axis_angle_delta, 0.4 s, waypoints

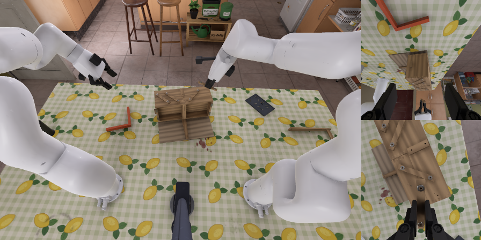R 492 -111 244, 0 30 -95, 97 -23 -7, 12. L 479 352 256, 0 -57 -82, 100 0 0, 75. Camera -89 3 796, 55 2 -83, 4 -100 0

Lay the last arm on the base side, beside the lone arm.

right position: 0.5 1.0 -1.7; rotation: -0.23 -0.22 0.95 40.3; gripper: 0.0
